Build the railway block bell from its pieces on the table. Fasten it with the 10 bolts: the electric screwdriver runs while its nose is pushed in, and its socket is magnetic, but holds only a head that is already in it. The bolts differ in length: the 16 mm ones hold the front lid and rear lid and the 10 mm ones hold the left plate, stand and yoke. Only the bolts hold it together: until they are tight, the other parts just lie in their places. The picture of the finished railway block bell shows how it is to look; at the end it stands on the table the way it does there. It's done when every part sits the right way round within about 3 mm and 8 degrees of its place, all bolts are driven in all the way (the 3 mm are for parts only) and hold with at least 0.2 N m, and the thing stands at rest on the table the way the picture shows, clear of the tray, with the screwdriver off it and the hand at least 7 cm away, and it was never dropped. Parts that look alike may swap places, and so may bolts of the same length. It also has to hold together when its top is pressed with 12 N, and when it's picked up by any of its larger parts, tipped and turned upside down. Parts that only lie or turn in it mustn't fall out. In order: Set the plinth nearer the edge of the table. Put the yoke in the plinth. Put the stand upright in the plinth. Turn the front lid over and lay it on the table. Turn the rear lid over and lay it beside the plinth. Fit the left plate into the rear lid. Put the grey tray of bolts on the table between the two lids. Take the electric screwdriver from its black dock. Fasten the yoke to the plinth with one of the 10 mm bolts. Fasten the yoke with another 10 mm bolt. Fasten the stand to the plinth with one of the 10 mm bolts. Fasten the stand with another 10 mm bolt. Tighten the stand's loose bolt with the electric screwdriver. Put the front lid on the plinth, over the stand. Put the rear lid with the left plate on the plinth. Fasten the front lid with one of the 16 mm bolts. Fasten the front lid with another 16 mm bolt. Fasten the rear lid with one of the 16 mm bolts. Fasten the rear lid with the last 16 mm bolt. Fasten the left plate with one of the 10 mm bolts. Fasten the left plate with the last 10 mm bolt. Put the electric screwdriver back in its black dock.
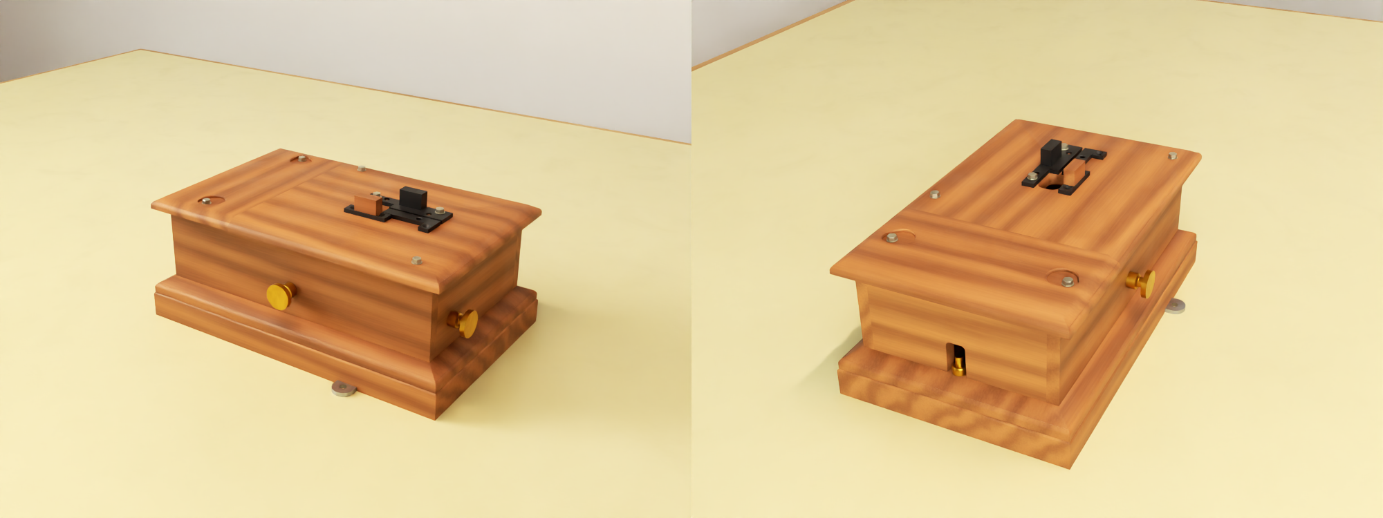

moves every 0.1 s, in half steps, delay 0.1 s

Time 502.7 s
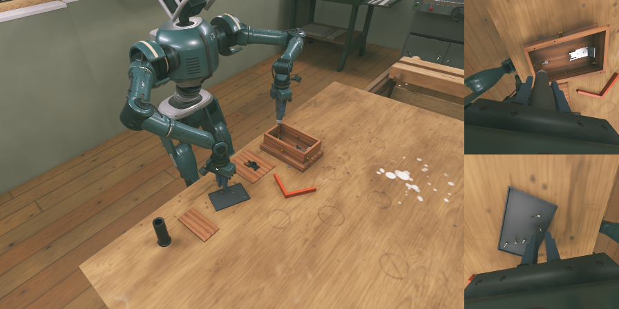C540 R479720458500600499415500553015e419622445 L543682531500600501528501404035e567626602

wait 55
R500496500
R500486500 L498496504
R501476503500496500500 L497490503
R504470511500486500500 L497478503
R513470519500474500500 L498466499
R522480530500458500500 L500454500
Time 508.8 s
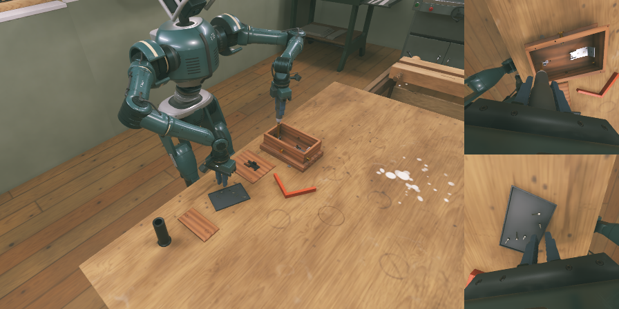C540 R479716459500600499413500549015e418620445 L543680531500600501528501404035e567626602

R527492538502446501500 L502446501
R529498542500440500500 L502438501
R531498543500436500500e547496508 L505434504
R532498545500436500500 L511436514
R534496546500436500500 L522446530
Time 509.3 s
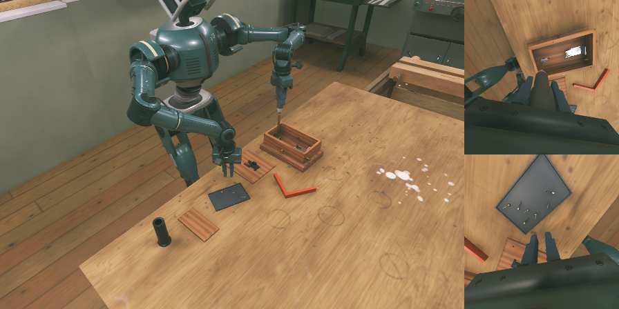C540 R486713468500600499400500503015e426618446 L543666532500600501528501404035e567620602

R532496545500436500500 L530464546e498480552
R530498544500436500500 L536478560
R532498545500436500500 L548486574
R532498545500436500500 L552488583
R532496545500436500500 L552488585
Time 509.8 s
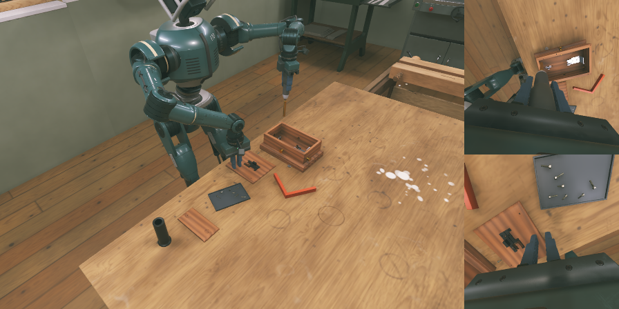C540 R494713480500600499415500447015e438618449 L552657545500600500528500404035e566617617

R530496544500434500500e546496521 L548488579
R530496544500436500500 L541492565e475494565
R531496543500436500500 L531494549
R530496544500436500500 L518494532
R530498544500436500500 L511496518
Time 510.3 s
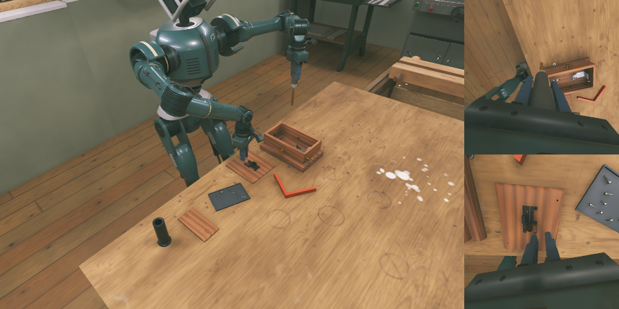C540 R503712493501600499465499406015e452618457 L564655564500600500528501404035e559616638

R533496543500436500500 L506496507
R530496544500436500500
R530496544500436500500
R532496545502436501500
R532498545502434501500
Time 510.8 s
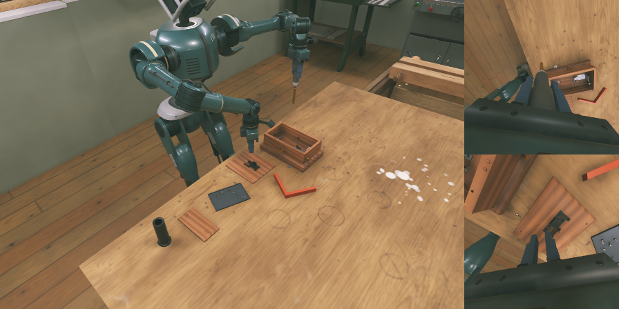C540 R510711504501600499517499402015e460619462 L565655566500600501528501404035e559616639

R530498544500436500500
R528496541500442500500
R524500535500452500500 L499498502
R517512525500464500500
R510522516500478500500
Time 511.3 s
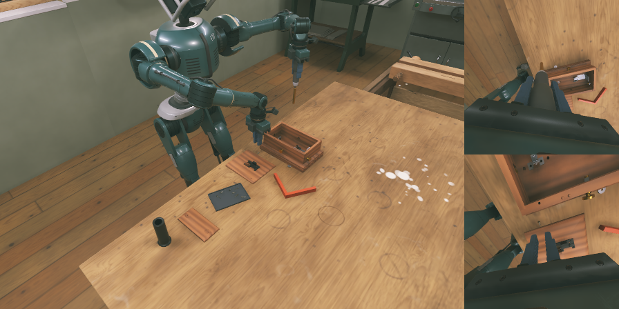C540 R518710515500600500566500424015e468621471 L565655566500600501528501404035e559616639

R505524509500490500500
R501518503
hold
hold
hold
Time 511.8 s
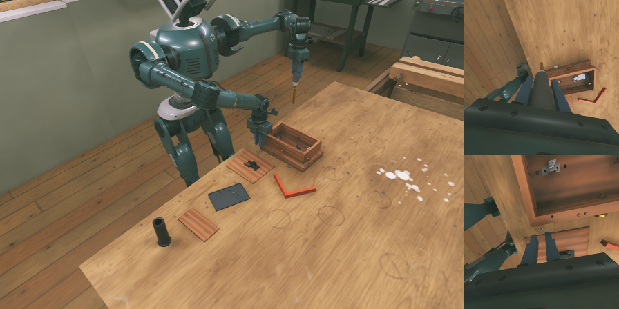C540 R519715517500600500573500432015e470625474 L565655566500600501528501404035e559616639

hold
hold
R500500500
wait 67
R500508500e503498503
R500520500501502498496
R500532500501506498500
R498542499500510500500
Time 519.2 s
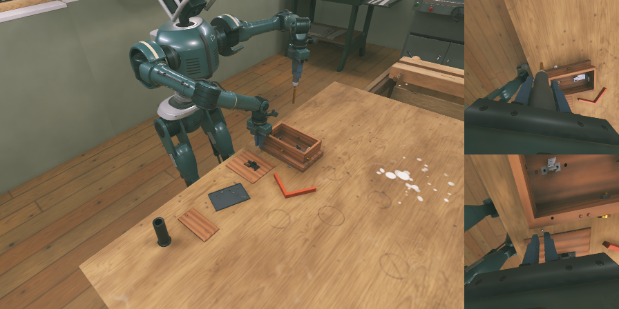C540 R519718517501600500572499431011e471625474 L565655566500600501528501404035e559616639

R500540500500508500500
R500534500500506500500
R501524498
R501516498
R500508500
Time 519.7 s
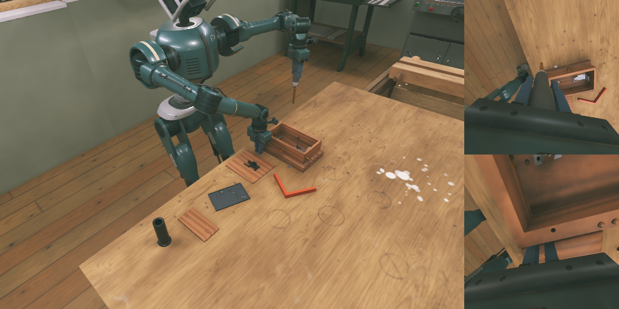C540 R520726517500600500568500427011e471631476 L565655566500600501528501404035e559616639

hold
hold
R500500500500500500489
hold
hold
hold
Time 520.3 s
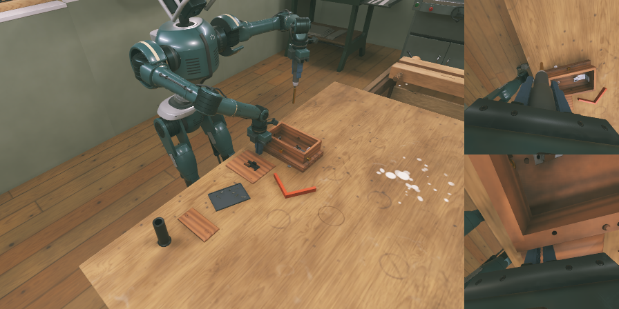C540 R519727517501600500568500427007e471632476 L565655566500600501528501404035e559616639

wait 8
R500492500
R500482500
R500466500
R500450500
R495446491
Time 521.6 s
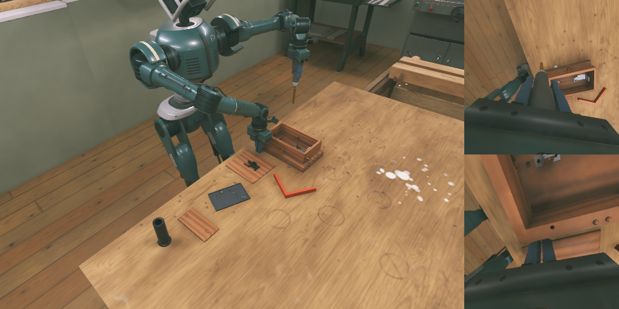C540 R519723517501600500568500427006e471630475 L565655566500600501528501404035e559616639

R487454476
R478472457
R470492440
R461504425
R455508414
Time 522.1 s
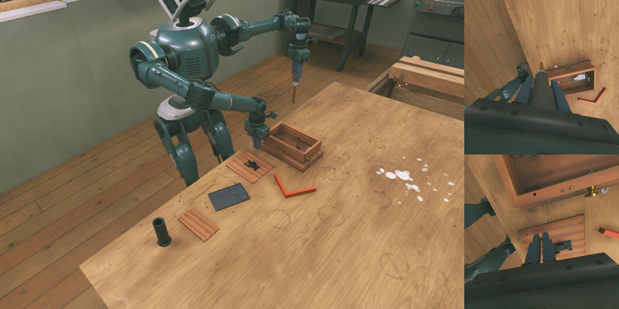C540 R514714507501600500568499427006e462622465 L565655566500600501528501404035e559616639

R453508411e439488450
R451510410
R451510410
R452508408
R452508408e433492468
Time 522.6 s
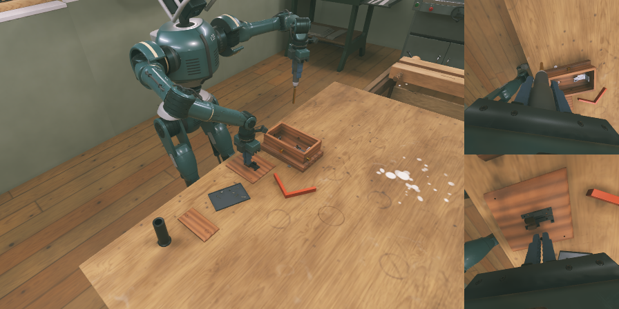C540 R503716485501600500568499427006e449620455 L565655566500600501528501404035e559616639

R452508408 Le499496502
R452510408e438496476
R452512408
R458506413e435514484
R458512422 Le500502500
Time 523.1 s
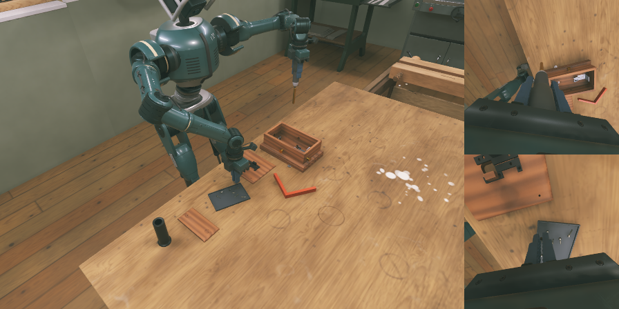C540 R491718461501600500568499427006e432619447 L565654566500600501528501404035e559615639

R469520438500502500500
R481530460
R489530480
R494526493
R501514498
